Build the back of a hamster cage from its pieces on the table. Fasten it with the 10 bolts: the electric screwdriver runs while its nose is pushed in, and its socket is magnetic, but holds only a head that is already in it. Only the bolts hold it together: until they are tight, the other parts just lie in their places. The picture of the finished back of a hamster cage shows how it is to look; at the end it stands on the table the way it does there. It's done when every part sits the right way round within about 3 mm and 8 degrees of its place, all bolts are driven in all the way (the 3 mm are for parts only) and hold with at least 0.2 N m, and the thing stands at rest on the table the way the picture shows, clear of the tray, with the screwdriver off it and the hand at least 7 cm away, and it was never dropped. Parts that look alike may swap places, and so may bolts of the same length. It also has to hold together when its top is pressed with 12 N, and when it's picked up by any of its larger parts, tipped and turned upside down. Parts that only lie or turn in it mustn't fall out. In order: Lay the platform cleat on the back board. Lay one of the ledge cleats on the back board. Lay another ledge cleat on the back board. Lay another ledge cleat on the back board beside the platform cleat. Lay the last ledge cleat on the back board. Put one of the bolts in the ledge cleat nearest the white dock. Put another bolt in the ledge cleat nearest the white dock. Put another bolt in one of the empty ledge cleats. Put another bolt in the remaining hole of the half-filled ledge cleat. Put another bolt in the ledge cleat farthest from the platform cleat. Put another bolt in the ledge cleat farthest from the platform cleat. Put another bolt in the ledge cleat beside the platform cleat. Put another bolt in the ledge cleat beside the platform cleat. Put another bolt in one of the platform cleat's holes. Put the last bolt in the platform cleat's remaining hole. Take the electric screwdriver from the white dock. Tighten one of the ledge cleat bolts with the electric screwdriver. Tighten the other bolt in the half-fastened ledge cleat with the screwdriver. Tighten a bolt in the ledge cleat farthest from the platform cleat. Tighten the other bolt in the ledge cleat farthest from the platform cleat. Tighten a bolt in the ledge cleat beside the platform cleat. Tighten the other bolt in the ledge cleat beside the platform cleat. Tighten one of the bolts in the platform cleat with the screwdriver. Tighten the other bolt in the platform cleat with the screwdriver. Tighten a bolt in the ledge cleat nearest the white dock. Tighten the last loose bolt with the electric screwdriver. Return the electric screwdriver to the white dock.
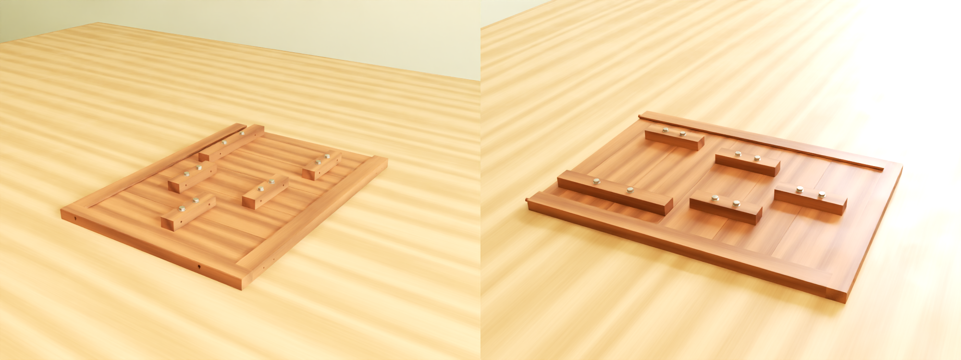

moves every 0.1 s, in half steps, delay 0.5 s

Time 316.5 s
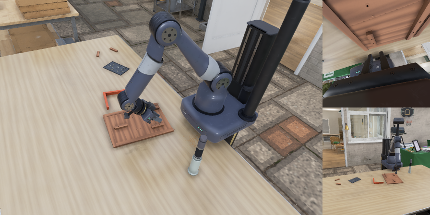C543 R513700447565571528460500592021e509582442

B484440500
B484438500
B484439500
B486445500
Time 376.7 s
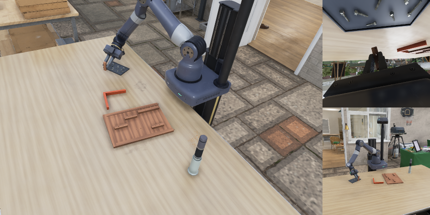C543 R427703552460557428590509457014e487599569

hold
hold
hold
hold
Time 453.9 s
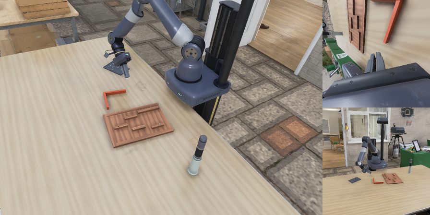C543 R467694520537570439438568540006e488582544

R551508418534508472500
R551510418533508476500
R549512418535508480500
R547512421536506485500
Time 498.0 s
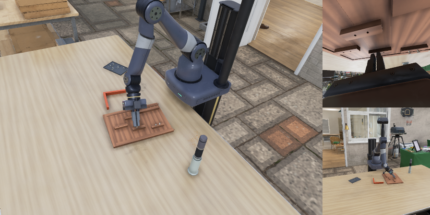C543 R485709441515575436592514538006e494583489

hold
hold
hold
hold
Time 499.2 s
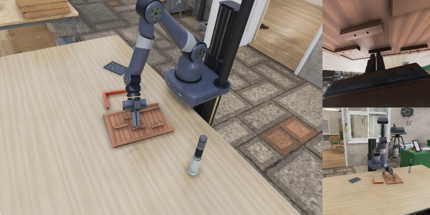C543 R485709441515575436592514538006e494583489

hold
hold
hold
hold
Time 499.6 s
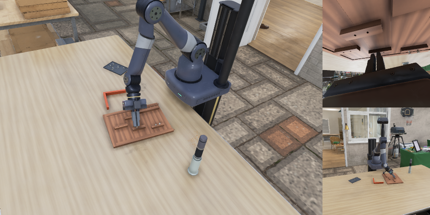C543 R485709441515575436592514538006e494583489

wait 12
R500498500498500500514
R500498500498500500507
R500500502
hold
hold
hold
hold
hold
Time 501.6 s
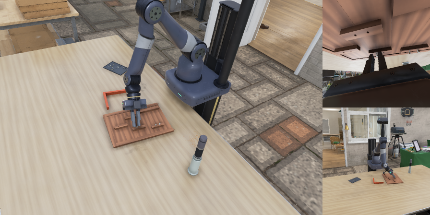C543 R485709441515575435592514538013e494583489

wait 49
R500496500
R500494500
R499490504
R501482510502502498500
R497476520504508497500
R493474535507514493500
R489474555510520487500
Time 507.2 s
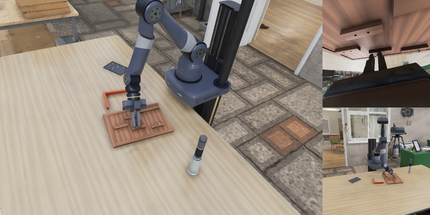C543 R485709441515575435592514538013e494583489

R484476577513526481500
R480480592515534480500
R479486600517538478500
R476486606519542478500
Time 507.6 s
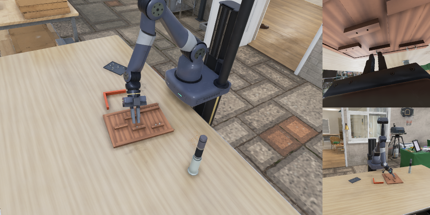C543 R485705444514576437593511534013e496580492

R476486608519544480500
R476488608519544482500
R476490608519544482500
R476490608518546484500
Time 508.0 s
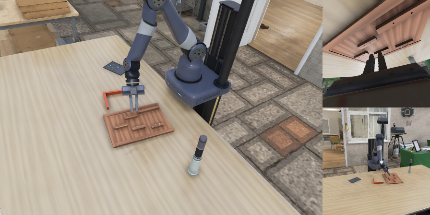C543 R481700461511580441599496513013e498574503

R476492608518546486500
R478496604518544486500
R478500604518544486500
R480506602518544486500
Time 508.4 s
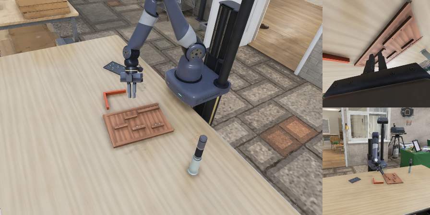C543 R475697487505587450595480475013e502568519

R483514599516542486500
R483518597516540488500
R483518595518538488500
R485518597518538488500
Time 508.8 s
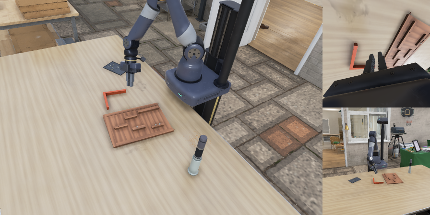C543 R470696509500592461578476443013e505565529

R485518597517538490500
R485518597517538490500
R485520597517538492500
R485520595519536494500
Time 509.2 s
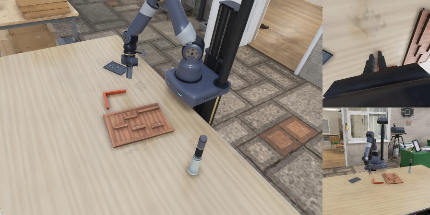C543 R467699528498595470558477422013e504567536

R484518593519536494500
R484516587517532496500
R488512573514526498500
R490510557512522498500
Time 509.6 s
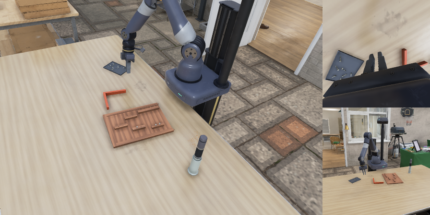C543 R463703551499599484528484405013e501571546

R493506537510514499500
R497502522506508499500
hold
R500500502
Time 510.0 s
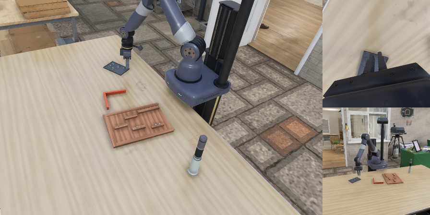C543 R461707568500600494507494400013e499574551

hold
hold
hold
hold
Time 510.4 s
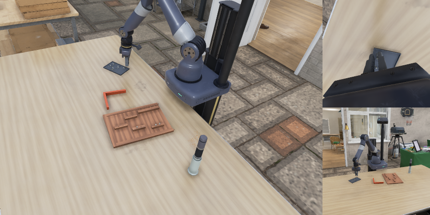C543 R459708575501600500497500400013e498577555

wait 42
R500500500499500496500
R498502500497500490500
R494506499496498481500
R492508499496498473500
R492508499496498467500
R494508501499498466500
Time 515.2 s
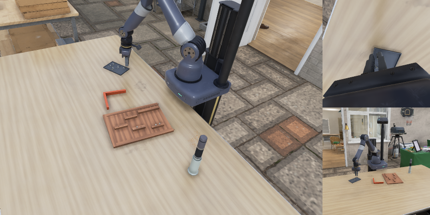C543 R459708575501600500497500400013e498577555

R492508501501500464500
R492506501501500464500
R494506501503500464500
R496508501503500464500
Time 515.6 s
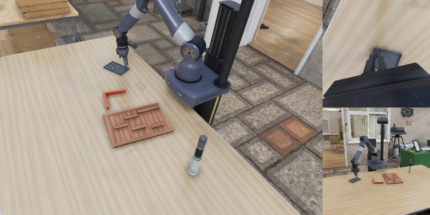C543 R457709575520598496498497400013e491584555

R496508499503500466500
R498508500502500470500
R500510500501500478500
R502510500500500486500
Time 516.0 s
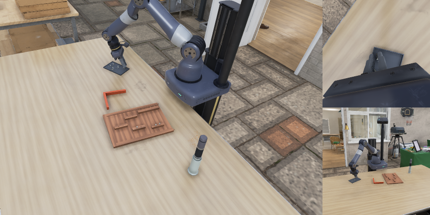C543 R456711576543590497498497400013e483593555

R502506500
R502504500500500498500
hold
R502504498500500500488
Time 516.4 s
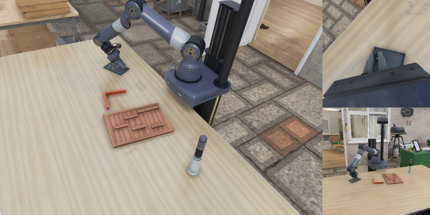C543 R455713576563578498497500400013e475607555

hold
hold
hold
hold
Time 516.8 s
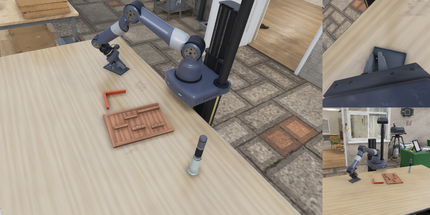C543 R455714576567574498497500400012e473612555

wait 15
R502502500
R502498500
R503492496497500504500
R504482486491500505500
R507476475481496508500
R512470455468492512500
R515468435457492519500
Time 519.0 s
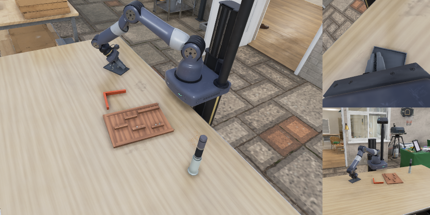C543 R455714576567574498497500400006e473612555

R519468416444490525500
R523470400437488532500
R525470390436490540500
R525468388440494542500
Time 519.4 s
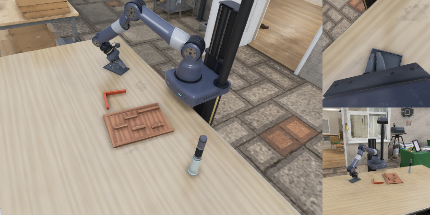C543 R455711573565576494499493400006e475608555

R525466388444496545500
R523466390450496546500
R524466392457498547500
R524470392466500546500
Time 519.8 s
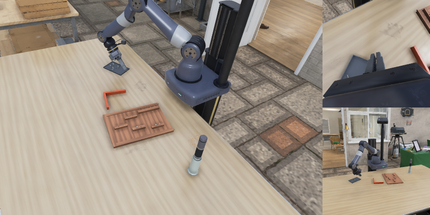C543 R459704556552579468511457411006e481595553

R526474395472500545500
R528482399478498541500
R529490401485494540500
R529498401491490539500
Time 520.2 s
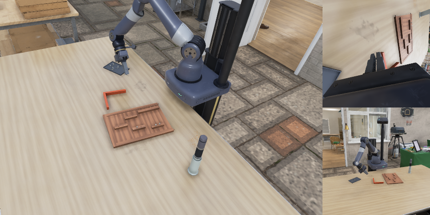C543 R464698532529573439534432435006e489583551

R529506403497486538500
R533512404503482537500
R533514404507478537500
R535514404511472540500
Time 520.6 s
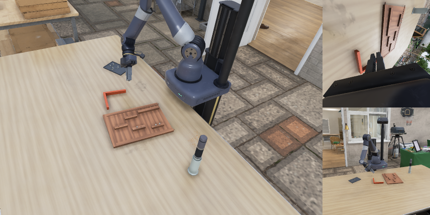C543 R470692510507565424557435449006e495575544

R535514406513468540500
R536514408515464542500
R534514408515462542500
R532516413515462540500
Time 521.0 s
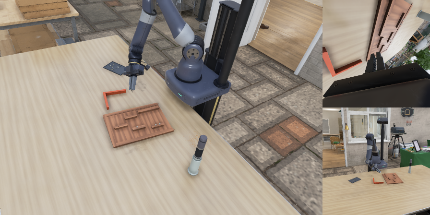C543 R476693489497563423577453458006e495573532

R526522427512468534500
R522524440508474527500
R515524460506482519500
R509522477504488513500
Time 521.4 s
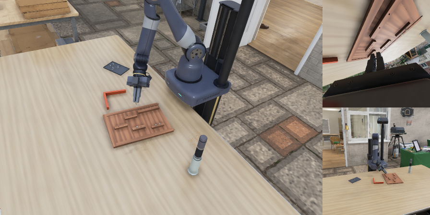C543 R483697468494569428595482475006e497572513

R503516490
R502510498
hold
hold
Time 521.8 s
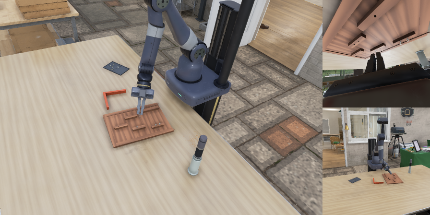C543 R489701452492574433600509499006e501574495

R500500502
hold
hold
hold
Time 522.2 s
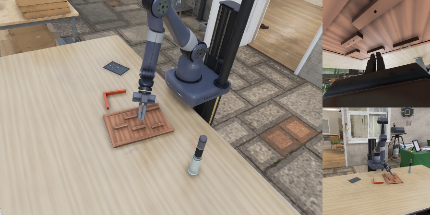C543 R490705448492575434599515504006e500577490

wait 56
R502498498
R501500494
R502502486
R503504480
R503506478
R502508484
R501508490
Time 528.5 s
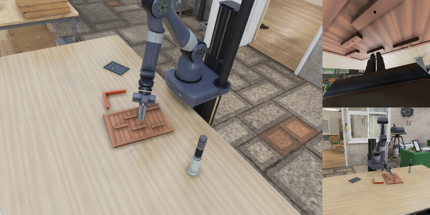C543 R490705448492575434599514504006e500577490

R502506498
R502506502
R500506502
hold
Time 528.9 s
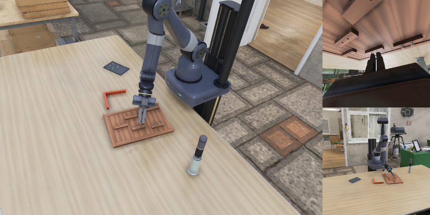C543 R490707444492575434599514504006e501578487

R502502502
hold
hold
hold
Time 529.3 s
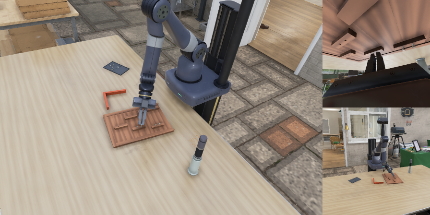C543 R491709443492575434599514504006e500580485

hold
hold
hold
hold
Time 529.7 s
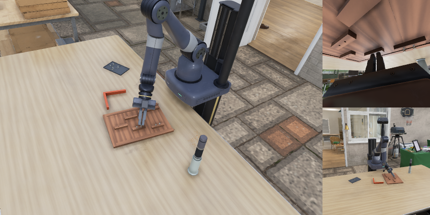C543 R491709443492575434599515504006e500581485

hold
hold
hold
hold
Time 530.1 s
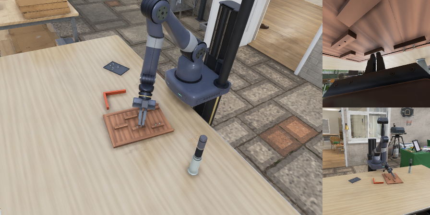C543 R491709443492575434599515504006e500581485

hold
hold
hold
hold
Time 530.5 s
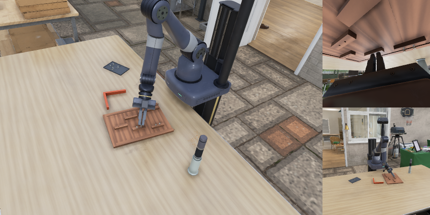C543 R491709443492575434599515504006e500581485

hold
hold
hold
hold
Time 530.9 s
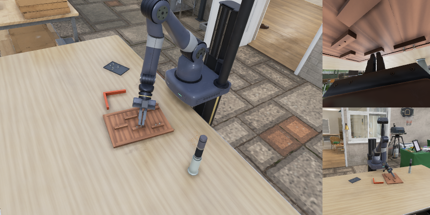C543 R491709443492575434599515504006e500581485

hold
hold
hold
hold
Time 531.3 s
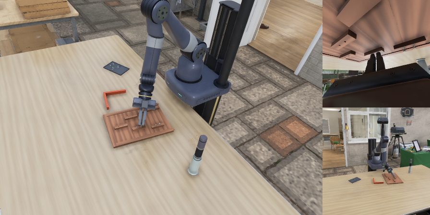C543 R491709443492575434599515504006e500581485

hold
hold
hold
hold
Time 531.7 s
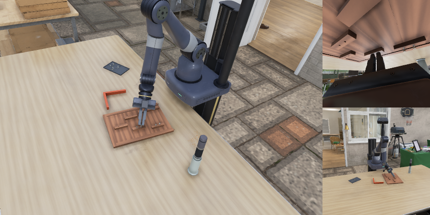C543 R491709443492575434599515504006e500581485

hold
hold
hold
hold
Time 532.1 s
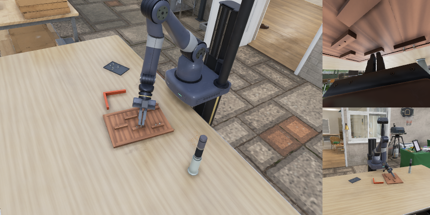C543 R491709443492575434599515504006e500581485

hold
hold
hold
hold
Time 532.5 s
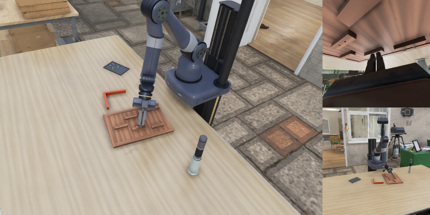C543 R491709443492575434599514504006e500581485

R500500500500500500515
R500500500500500500507
hold
R500498502
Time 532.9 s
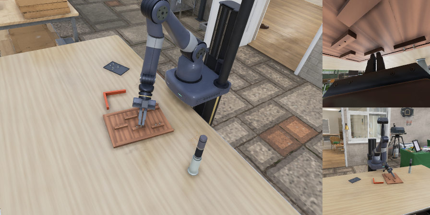C543 R491709443492575434599514504006e500581485

hold
hold
hold
hold
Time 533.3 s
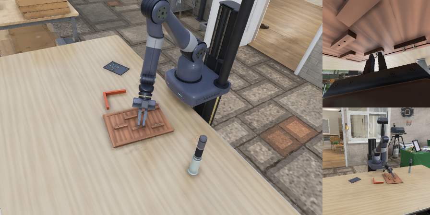C543 R491709443492575434599514504013e500581485

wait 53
R502494502
R499488504500498502500
R497480508499496504500
R493476519501492506500
R488474533502484512500
R479474550503476523500
R471476567506466531500
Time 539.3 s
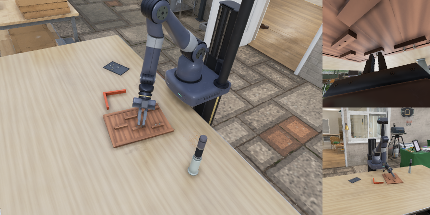C543 R491708443492575434599515504013e500580486

R465480580507460537500
R460486589509454541500
R459488593510450546500
R457488595512450548500
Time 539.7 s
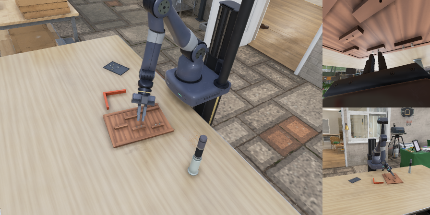C543 R489704447492575434597520511013e501576491

R457486595512448548500
R459488597516446549500
R459490595518444547500
R459490595520442547500
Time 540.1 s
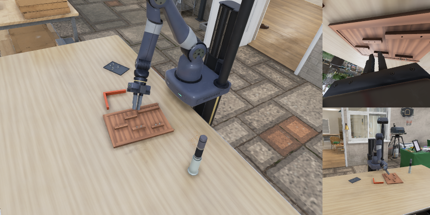C543 R482700463491576436581543539013e499572505

R459494593522440547500
R460498591522440543500
R460504589525438540500
R462510588525436538500
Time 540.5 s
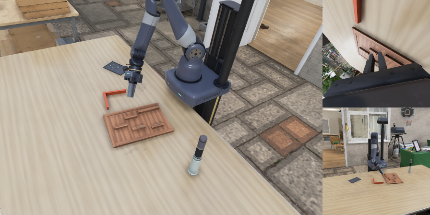C543 R472697487487578439534561572013e500569525

R464514586526434534500
R466516586528434530500
R467518584529434526500
R467518584527432524500
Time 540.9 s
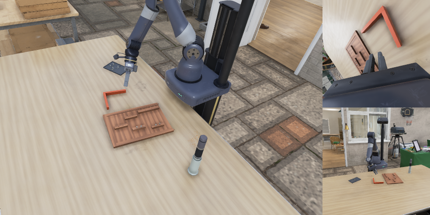C543 R464696505486582445485553583013e501568533

R465518584527430522500
R467516584528430520500
R467518582528428518500
R467518584528428514500
